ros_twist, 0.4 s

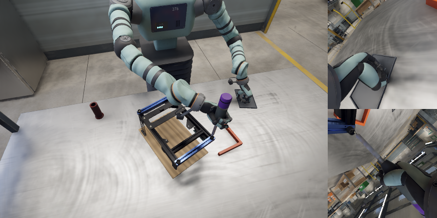R 745 55 278, 96 24 -17, -27 94 -19, 0, tips 31 55 85, 16 29 61, 5 27 61. L 439 355 0, 3 -17 -99, -77 -63 9, 0, tips 15 -31 90, 16 -47 90, 6 -37 56. Base. Camera 996 -194 744, -63 10 -77, 20 98 -4

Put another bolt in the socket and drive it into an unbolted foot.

right_twist: {linear: {x: 0.000, y: 0.000, z: 0.000}, angular: {x: 0.00, y: 0.00, z: 0.00}}
right_gripper: {position: 0.000}
right_thumb: {thumb_x: 0.000, thumb_y: 0.000, thumb_z: 0.000}
right_index: {index_x: 0.000, index_y: 0.000, index_z: 0.000}
right_middle: {middle_x: -0.003, middle_y: 0.000, middle_z: 0.000}
left_twist: {linear: {x: -0.007, y: 0.015, z: -0.001}, angular: {x: 0.01, y: -0.01, z: 0.59}}
left_gripper: {position: 0.000}
left_thumb: {thumb_x: 0.000, thumb_y: -0.003, thumb_z: -0.002}
left_index: {index_x: 0.000, index_y: 0.000, index_z: 0.000}
left_middle: {middle_x: 0.000, middle_y: 0.000, middle_z: 0.000}
cmd_vel: {linear: {x: 0.000, y: 0.000}, angular: {z: 0.000}}
